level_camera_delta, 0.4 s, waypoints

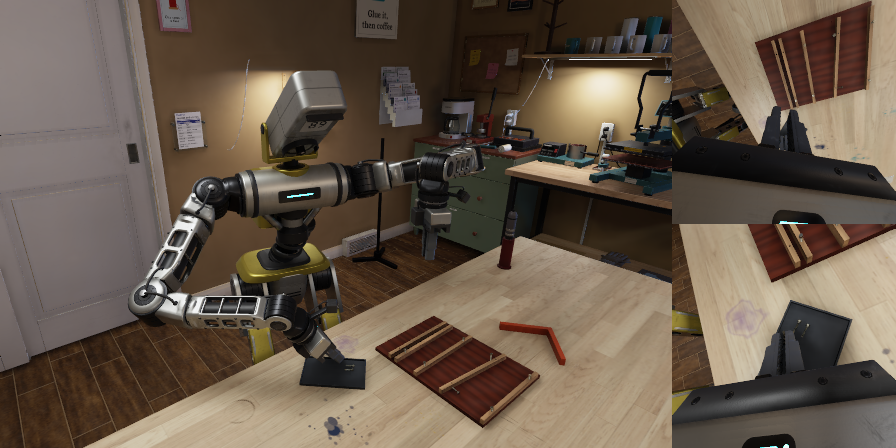R 5 649 812, 57 76 30, 47 0 -88, 6. L 222 422 902, 0 100 0, 16 0 -99, 11. Base. Camera 679, 0 36 93, 100 0 0

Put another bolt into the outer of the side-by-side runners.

R519471504472472488494 B500500500
